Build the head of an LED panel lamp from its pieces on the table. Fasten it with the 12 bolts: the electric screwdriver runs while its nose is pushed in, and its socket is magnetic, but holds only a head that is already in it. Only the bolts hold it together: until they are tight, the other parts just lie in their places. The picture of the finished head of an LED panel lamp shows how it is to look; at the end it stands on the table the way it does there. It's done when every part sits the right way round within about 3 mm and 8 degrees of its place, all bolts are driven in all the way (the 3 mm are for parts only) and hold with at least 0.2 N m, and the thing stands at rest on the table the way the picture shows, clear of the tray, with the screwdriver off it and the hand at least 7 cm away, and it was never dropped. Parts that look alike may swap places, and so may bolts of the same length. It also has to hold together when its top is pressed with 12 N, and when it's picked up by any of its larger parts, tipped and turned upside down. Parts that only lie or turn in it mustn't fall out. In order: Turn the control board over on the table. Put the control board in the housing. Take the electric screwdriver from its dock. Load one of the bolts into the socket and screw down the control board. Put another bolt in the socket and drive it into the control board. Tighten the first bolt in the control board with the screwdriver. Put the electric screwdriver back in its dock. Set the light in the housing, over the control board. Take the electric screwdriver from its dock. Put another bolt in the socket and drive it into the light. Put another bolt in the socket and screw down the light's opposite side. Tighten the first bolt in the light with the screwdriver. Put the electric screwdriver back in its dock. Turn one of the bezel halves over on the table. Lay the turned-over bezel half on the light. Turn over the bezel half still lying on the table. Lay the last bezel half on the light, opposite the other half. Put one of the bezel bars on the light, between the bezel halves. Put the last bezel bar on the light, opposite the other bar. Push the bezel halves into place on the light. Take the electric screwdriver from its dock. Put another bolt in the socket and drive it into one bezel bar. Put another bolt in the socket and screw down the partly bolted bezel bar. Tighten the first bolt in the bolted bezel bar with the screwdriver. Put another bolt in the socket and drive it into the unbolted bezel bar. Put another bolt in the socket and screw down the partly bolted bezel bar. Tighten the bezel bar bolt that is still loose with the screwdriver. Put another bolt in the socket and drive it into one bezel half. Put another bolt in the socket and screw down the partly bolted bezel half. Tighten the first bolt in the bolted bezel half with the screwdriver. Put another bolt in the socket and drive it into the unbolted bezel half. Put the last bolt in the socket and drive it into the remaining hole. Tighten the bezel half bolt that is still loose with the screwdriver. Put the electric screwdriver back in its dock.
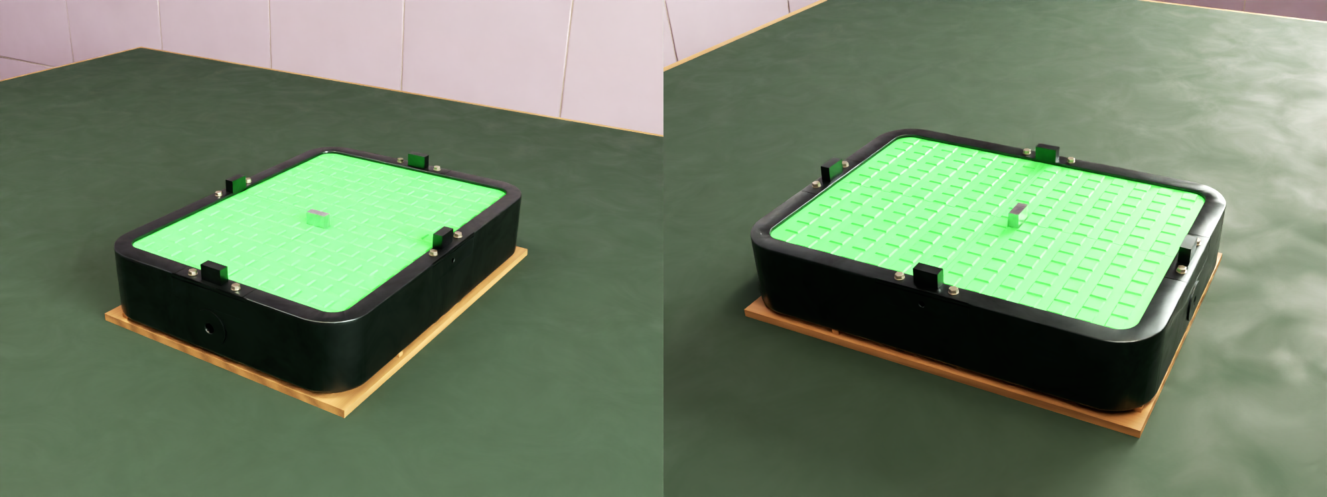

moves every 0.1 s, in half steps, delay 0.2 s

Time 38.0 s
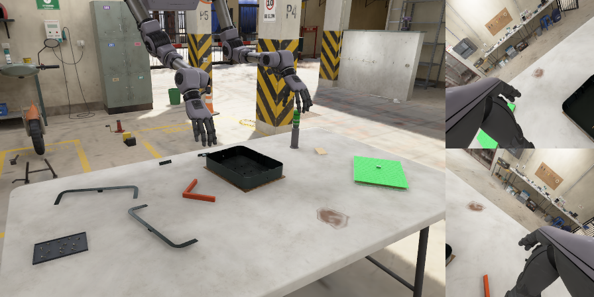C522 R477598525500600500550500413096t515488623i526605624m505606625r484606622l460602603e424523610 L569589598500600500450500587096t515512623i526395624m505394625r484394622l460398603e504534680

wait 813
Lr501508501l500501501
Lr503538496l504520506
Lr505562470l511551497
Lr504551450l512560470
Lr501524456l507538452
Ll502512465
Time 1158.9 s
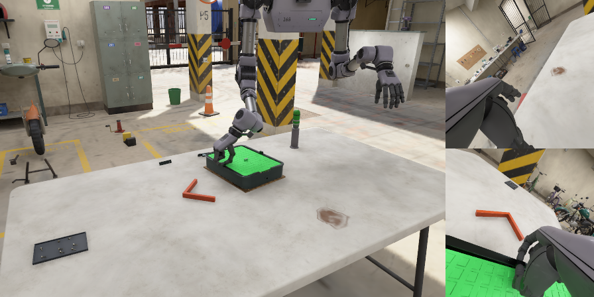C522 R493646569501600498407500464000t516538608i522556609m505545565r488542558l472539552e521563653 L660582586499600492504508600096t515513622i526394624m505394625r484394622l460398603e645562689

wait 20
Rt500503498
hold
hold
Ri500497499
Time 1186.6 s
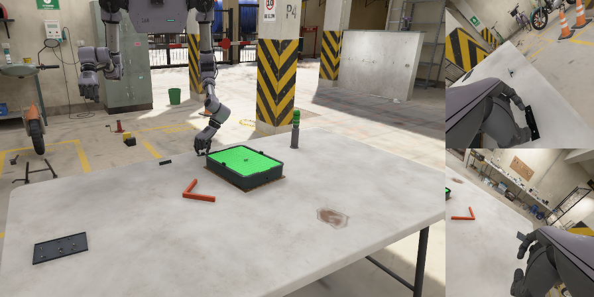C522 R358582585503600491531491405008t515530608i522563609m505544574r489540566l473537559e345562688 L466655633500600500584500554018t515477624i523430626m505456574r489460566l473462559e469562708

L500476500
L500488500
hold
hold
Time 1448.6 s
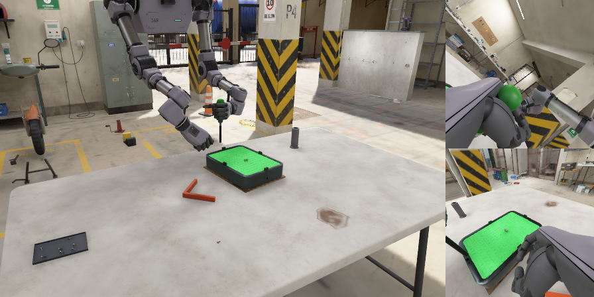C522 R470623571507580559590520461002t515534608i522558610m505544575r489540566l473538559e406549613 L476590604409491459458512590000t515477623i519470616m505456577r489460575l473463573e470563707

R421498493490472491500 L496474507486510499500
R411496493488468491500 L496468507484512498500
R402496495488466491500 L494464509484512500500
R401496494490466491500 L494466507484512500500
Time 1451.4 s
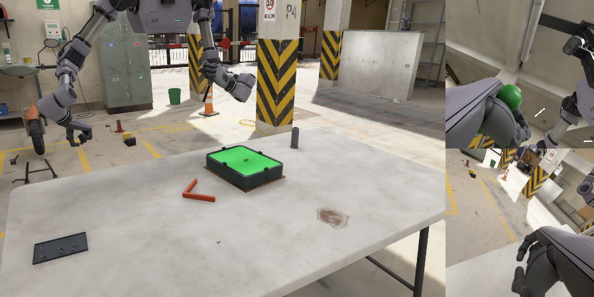C522 R345621562500600500546500589002t515534608i522558610m505544575r489540566l473538559e327540611 L468548618404482521501575567000t515477623i519470616m505456577r489461575l473463573e477560691

Lt503484497
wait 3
L500498500499500498500
hold
hold
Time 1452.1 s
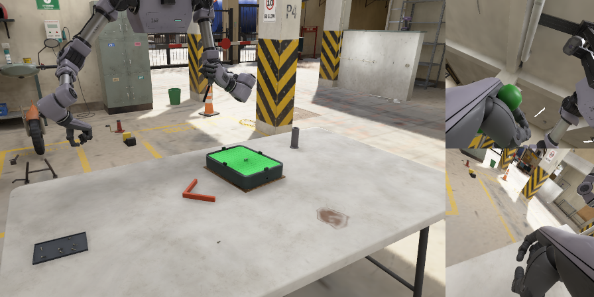C522 R345621562501600500547500588002t515534608i522558610m505544575r489540566l473538559e327540611 L468548618404482521501574567000t515477623i519470616m505456577r489461575l473463573e477560691

L500500500498500500500
hold
B503498504
B510494515
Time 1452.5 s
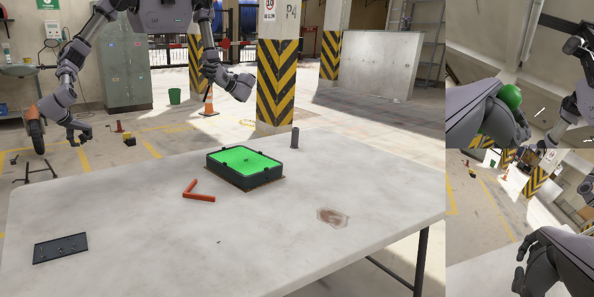C522 R345621562501600500547500588002t515534608i522558610m505544575r489540566l473538559e327540611 L468548618404482522501575566000t515477623i519470616m505456577r489461575l473463573e477560691

B520487530
B531480545
B539476557
B545473566
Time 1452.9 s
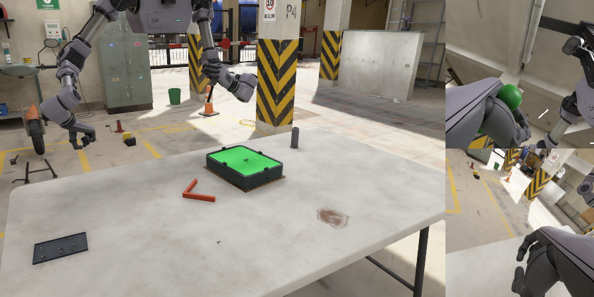C522 R356621549501600500539500592002t515534608i522558610m505544575r489540566l473538559e334540595 L474549614402482514496575566000t515477623i519470616m505456577r489461575l473463573e478560687

B550471572
B550471572
B547472568
B540475560
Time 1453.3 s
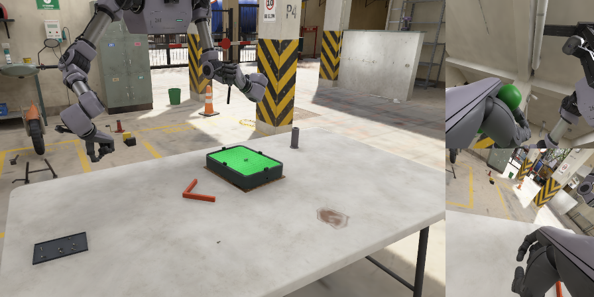C522 R389621516500600500520500598002t515534608i522558610m505544575r489540566l473538559e358540557 L491548604402483493482575564000t515477623i519470616m505456577r489461575l473463573e479560677

B533480549
B525485537
B514491521
B505495509
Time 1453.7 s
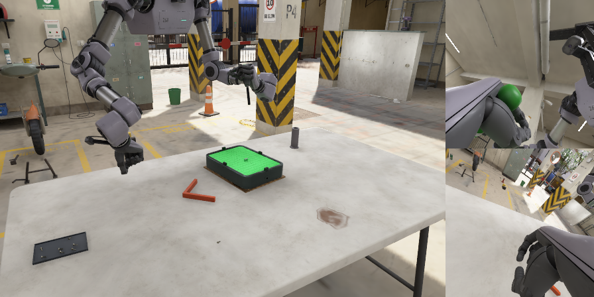C522 R418621497500600500504500600002t515534608i522558610m505544575r489540566l473538559e380540533 L505548599404483478473575560000t515477623i519470616m505456577r489461575l473463573e482560670

B505492512
B511482527
B518471544
B524463557
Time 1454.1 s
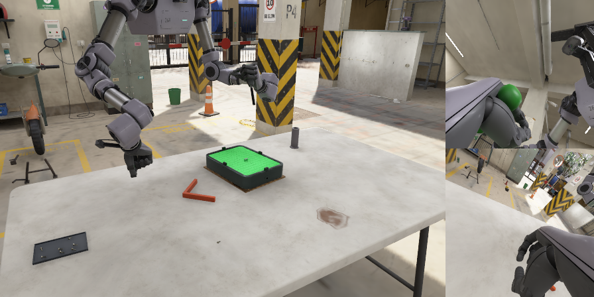C522 R425621492500600501499499600002t515534608i522558610m505544575r489540566l473538559e386540526 L507549599405482474470575559000t515477623i519470616m505456577r489461575l473463573e481560667

B529457567
B532454571
L502498499t504484497i499517485 B532453571
B531455569
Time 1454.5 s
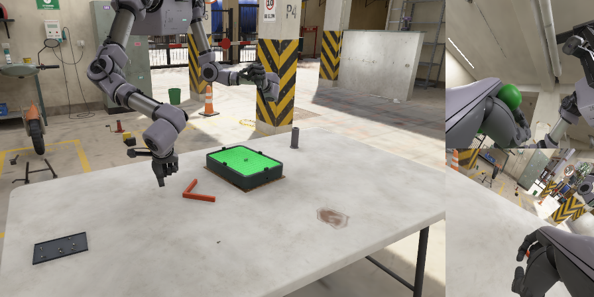C522 R455621474500600500481500598002t515534608i522558610m505544575r489540566l473538559e410540500 L516548594412483456459575552000t515477623i519470616m505456577r489461575l473463573e477560657

B528459564
B523466553
B517474540
B510485524
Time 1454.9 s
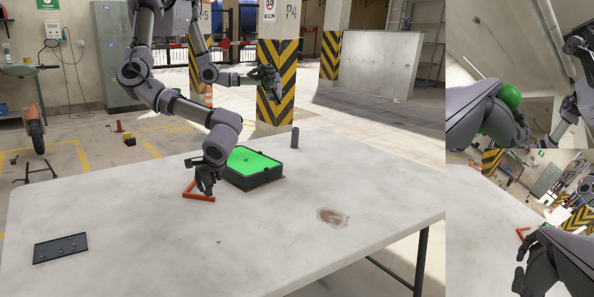C522 R488621461500600501463500593002t515534608i522558610m505544575r489540566l473538559e440540479 L526548590421483441450575544000t515477624i519470616m505456577r489461575l473463573e476560645

R497502503
hold
hold
hold
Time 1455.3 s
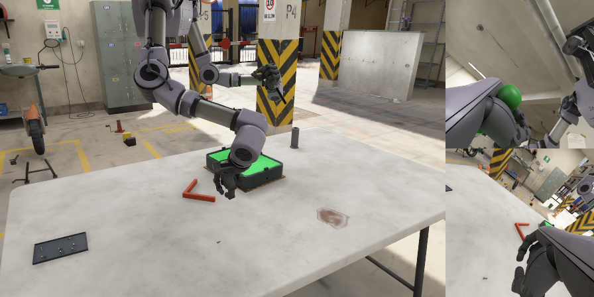C522 R496621460500600501459499591002t515534608i522558610m505544575r489540566l473538559e447540475 L528548590424482438449575542000t515477624i519470616m505456577r489461575l473463573e476560643

hold
hold
hold
hold
hold
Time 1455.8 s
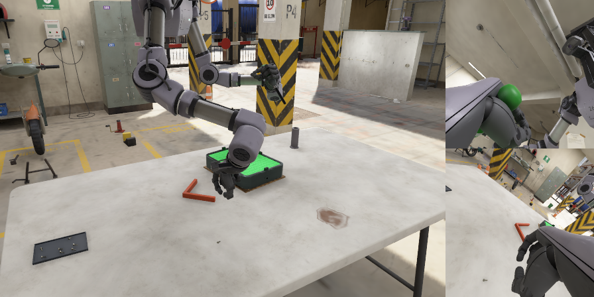C522 R496621460500600501459500591002t515534608i522558610m505544575r489540566l473538559e446540475 L528548590424482438449575542000t515477624i519470616m505456577r489461575l473463573e476560643

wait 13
R500504500 L500502500
R500514500e500514500 L500512500e500514500
R500526500e498528500 L500526500e500530500
R500540500e499540498 L500538500e500544500
R500548500e498550500 L500548500e500550500
